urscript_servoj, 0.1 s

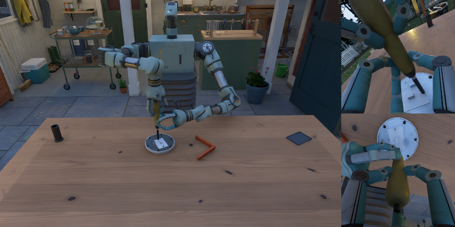R joints 103 22 -97 89 -111 107 -43, 517 -83 956, -3 1 -100, -25 -97 0, 22, tips 0 -20 145, 17 9 145, -15 9 146. L joints 38 26 -55 99 -82 22 -151, 528 -77 897, 35 -94 0, -94 -35 0, 18, tips 0 29 146, 7 -9 142, -6 -9 142. Torso joints 301. Base. Camera 1532 -4 1545, -86 -1 -51, 0 100 -1
servoj([1.7935, 0.3881, -1.6998, 1.5610, -1.9292, 1.8680, -0.7565]) # right
rq_move(216) # right
set_thumb([0.000, -0.020, 0.145]) # right
set_index([0.017, 0.009, 0.145]) # right
set_middle([-0.015, 0.009, 0.146]) # right
servoj([0.6676, 0.4574, -0.9621, 1.7319, -1.4389, 0.3777, -2.6427]) # left
rq_move(222) # left
set_thumb([0.000, 0.029, 0.146]) # left
set_index([0.007, -0.009, 0.142]) # left
set_middle([-0.006, -0.009, 0.142]) # left
set_torso([0.301])
set_base([0.000, 0.000, 0.0000])

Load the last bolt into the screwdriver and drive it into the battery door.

servoj([1.7886, 0.3885, -1.7027, 1.5606, -1.9320, 1.8657, -0.7540]) # right
rq_move(242) # right
set_thumb([0.003, 0.009, 0.127]) # right
set_index([-0.015, -0.014, 0.118]) # right
set_middle([0.011, -0.009, 0.126]) # right
servoj([0.6639, 0.4598, -0.9594, 1.7338, -1.4356, 0.3798, -2.6474]) # left
rq_move(249) # left
set_thumb([0.000, -0.005, 0.129]) # left
set_index([-0.008, 0.014, 0.126]) # left
set_middle([0.008, 0.015, 0.126]) # left
set_base([0.000, 0.000, -0.0004])
